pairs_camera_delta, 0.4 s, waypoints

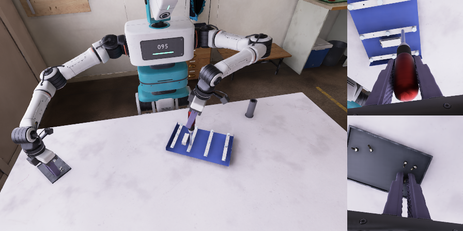R -547 263 902, 4 73 68, 90 27 -33, 8. L 73 28 861, -22 65 73, -33 65 -68, 35. Base. Camera 801, -4 -74 -68

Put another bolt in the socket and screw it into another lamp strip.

R: position x=-8 y=-6 z=-23 grip=+1 | L: position x=+0 y=+1 z=+1 grip=-10
